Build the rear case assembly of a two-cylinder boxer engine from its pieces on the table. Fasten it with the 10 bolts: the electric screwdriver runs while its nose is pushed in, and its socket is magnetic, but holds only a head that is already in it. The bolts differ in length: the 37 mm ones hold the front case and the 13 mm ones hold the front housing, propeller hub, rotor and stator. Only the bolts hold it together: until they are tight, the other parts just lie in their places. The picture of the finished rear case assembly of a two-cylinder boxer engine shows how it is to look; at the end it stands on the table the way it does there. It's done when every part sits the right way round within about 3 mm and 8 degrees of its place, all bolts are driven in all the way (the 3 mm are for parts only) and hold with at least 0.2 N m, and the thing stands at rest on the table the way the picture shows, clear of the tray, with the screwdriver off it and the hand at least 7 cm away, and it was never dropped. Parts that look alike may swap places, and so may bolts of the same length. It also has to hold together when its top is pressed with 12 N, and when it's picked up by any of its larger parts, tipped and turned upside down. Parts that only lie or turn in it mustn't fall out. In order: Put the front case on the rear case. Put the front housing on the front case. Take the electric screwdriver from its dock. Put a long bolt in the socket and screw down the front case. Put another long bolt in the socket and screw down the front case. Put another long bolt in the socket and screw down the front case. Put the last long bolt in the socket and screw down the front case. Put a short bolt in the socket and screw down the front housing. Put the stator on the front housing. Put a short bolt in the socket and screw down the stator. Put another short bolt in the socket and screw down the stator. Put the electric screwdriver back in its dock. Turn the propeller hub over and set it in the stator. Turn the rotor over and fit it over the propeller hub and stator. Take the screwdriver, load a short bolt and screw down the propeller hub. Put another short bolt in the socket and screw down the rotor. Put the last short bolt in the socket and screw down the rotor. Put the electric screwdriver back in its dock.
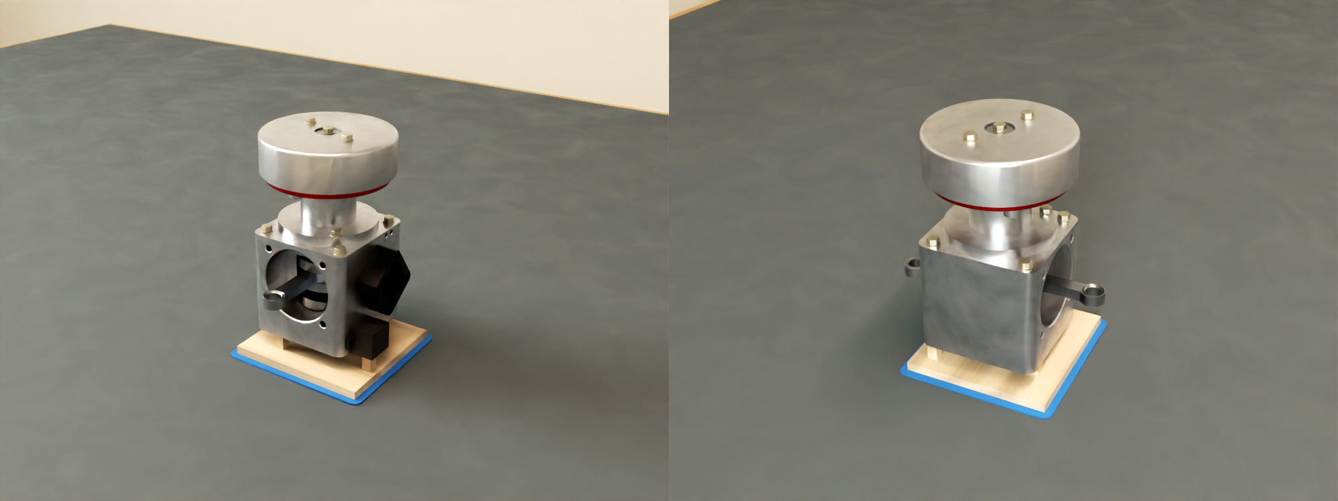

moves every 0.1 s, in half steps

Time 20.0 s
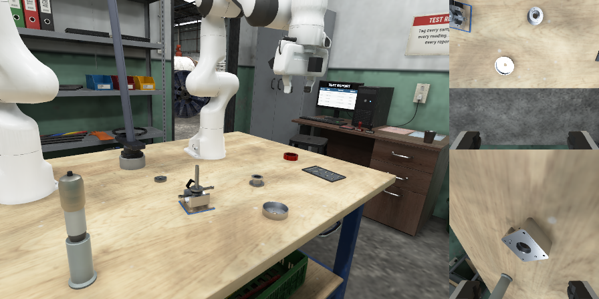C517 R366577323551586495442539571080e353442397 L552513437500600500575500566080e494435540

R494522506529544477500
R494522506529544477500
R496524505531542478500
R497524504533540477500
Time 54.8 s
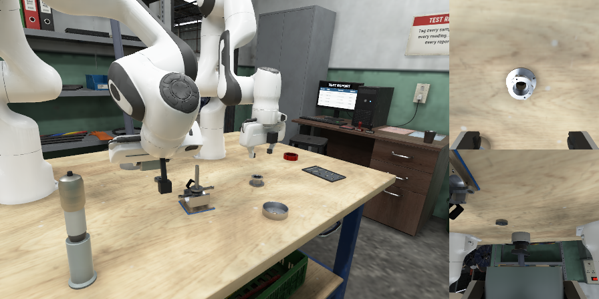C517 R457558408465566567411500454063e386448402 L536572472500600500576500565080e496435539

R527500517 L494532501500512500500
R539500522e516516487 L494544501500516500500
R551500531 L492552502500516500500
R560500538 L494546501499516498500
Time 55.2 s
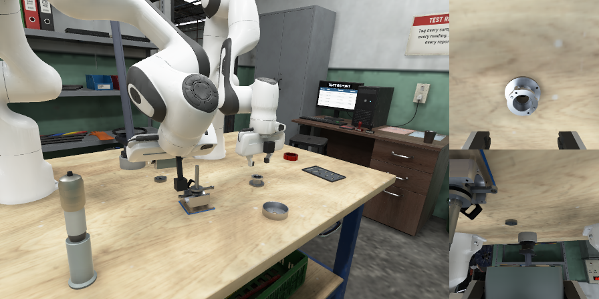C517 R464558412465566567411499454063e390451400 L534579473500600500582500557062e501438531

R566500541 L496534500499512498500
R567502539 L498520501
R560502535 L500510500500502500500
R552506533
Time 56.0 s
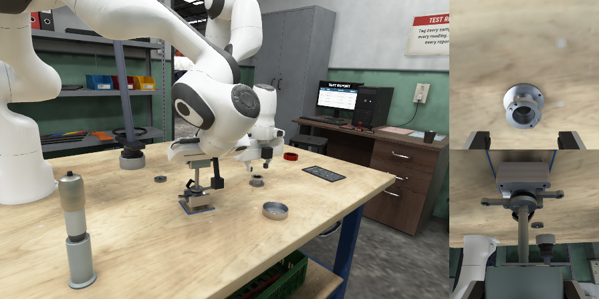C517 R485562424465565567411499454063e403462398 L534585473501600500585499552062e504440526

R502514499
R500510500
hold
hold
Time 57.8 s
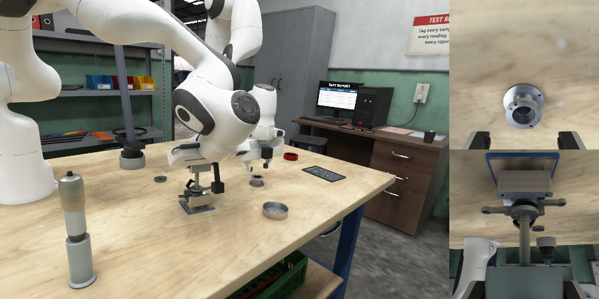C517 R485565424465565567411500454063e404464398 L534585473501600500585499552062e504440526

R499510498
R499510498
R499510498
R500510500
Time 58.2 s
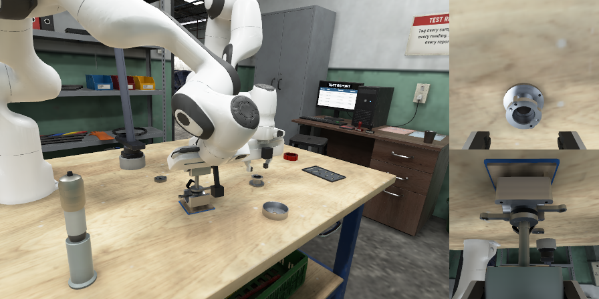C517 R485567424465565567411500454063e404465397 L534585473501600500585499552062e504440526

R502512499
R502512499
R500510500
R497510499
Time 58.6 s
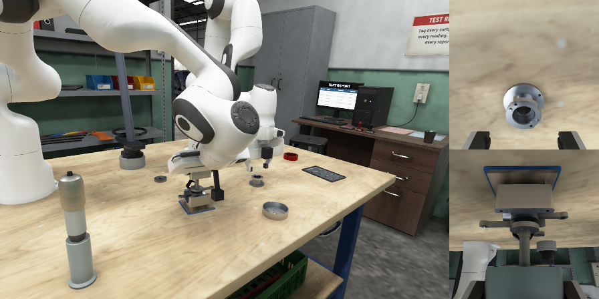C517 R485570424465565567411500454063e405466397 L534585473501600500585499552062e504440526

R499512498
R500512500
R500510500
R500510500
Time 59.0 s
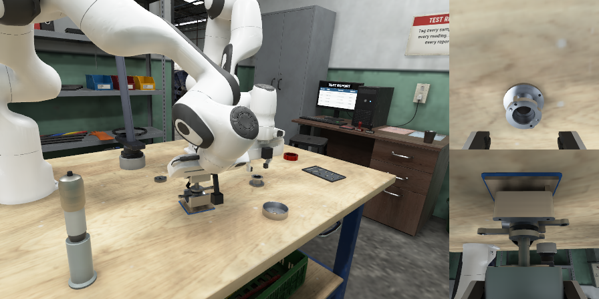C517 R485572424465565567411500454063e406467396 L534585473501600500585499552062e504440526

R501512497
R500512500
R500510500
R502508499
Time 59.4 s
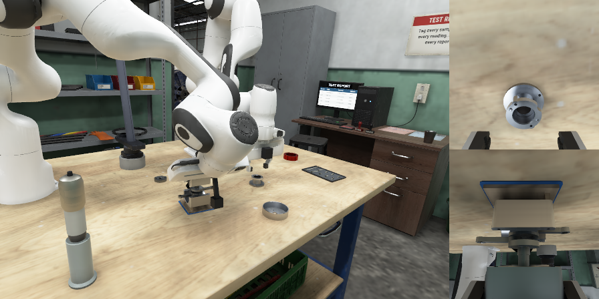C517 R485575424465565567411500454063e407469396 L534585473501600500585499552062e504440526

hold
hold
hold
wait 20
R499504498
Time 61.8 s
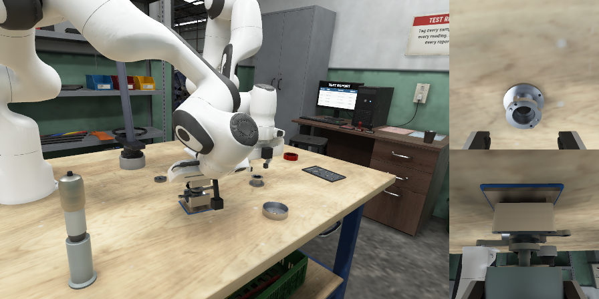C517 R485575424465566567411500454063e407469396 L534585473501600500585499552062e504440526

R499510498
R499512498
R500506500
hold
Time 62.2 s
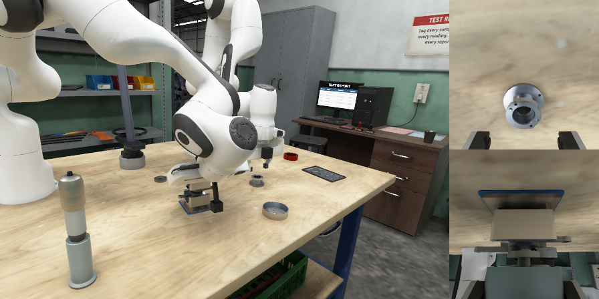C517 R485577424465566567411500454063e408470396 L534585473501600500585499552062e504440526

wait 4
R500502500
R500510500
R499518503
R499516503
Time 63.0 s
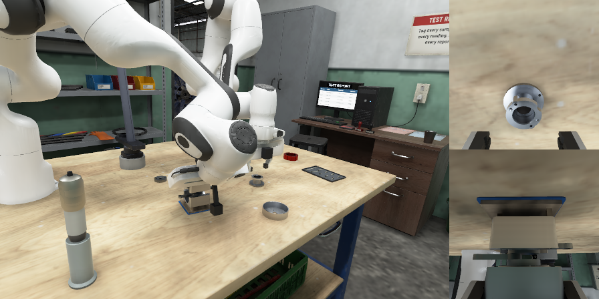C517 R485580424465565567411500454063e409471395 L534585473501600500585499552062e504440526

hold
hold
R500500500
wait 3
R500500500 L500502500
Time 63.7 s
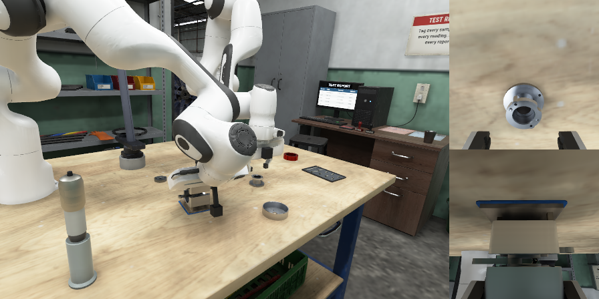C517 R485581424465566567411500454063e409472395 L534585473501600500585499552062e504440526

R500504500 L500508500
R499508498 L501516502
R499510498 L501524502
R499508498 L500526500
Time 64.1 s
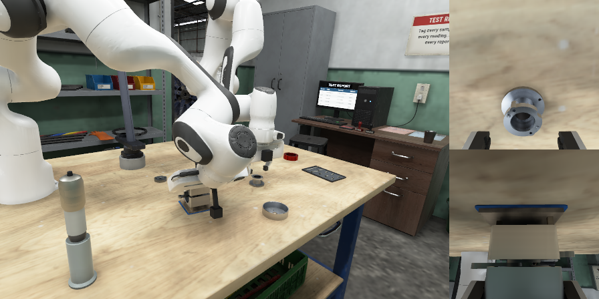C517 R485582424465566567411500454063e409472395 L534588473501600500585499552062e506441523

R499506498 L499528498
R499506498 L501524497
R499506498 L500520500
L499514498
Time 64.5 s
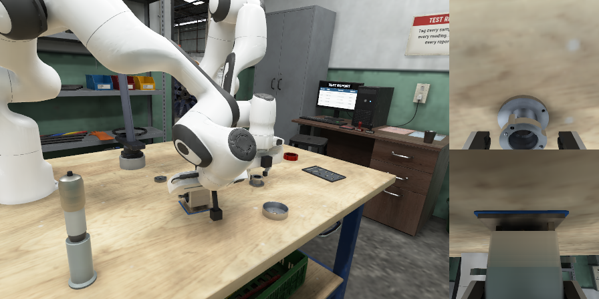C517 R485583424465565567411500454063e410473395 L534592473500600500585499552062e509444518

L499510498
hold
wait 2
L500500500500500500460
L500500500500500500460
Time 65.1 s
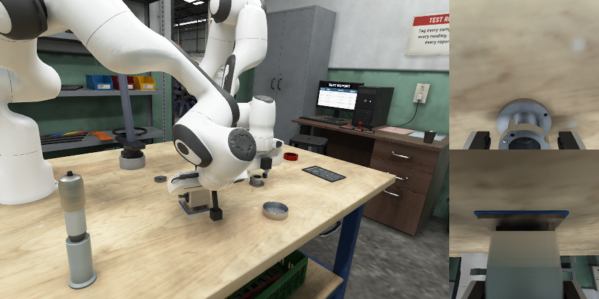C517 R485583424465565567411500454063e410473395 L534594472501600500585499552062e510445517

L500500500500500500460
L500500500500500500460
L500500500500500500460
L500500500500500500490
L500500500500500500490
L500500500500500500490
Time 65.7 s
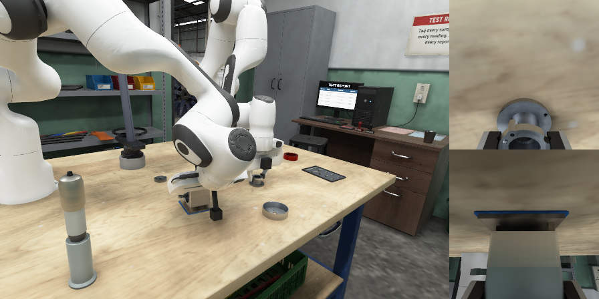C517 R485583424465565567411500454063e410473395 L534594472500600500585500552041e510445517

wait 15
R499502498498500501515
hold
hold
R500502500500500500500
hold
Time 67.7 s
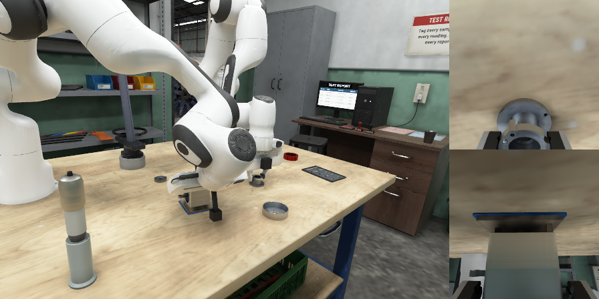C517 R484583424465566567411499454078e410473395 L534594472500600500585500552041e510445517

hold
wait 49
R500498500
R500494500 L500496500
R500488500 L500490500
